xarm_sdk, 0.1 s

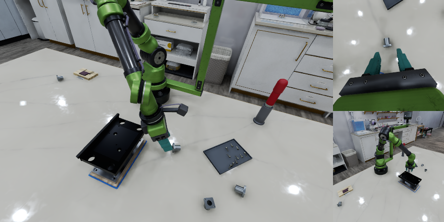R 279 187 56, -17 31 -93, 87 50 0, 46. Camera 607 294 500, -70 -25 -67, -38 92 6
arm.set_servo_cartesian([279.0, 187.2, 56.3, 179.7, -20.8, 120.0])
arm.set_gripper_position(416)

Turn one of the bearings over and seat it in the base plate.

arm.set_servo_cartesian([278.9, 185.6, 54.2, 180.3, -21.8, 119.8])
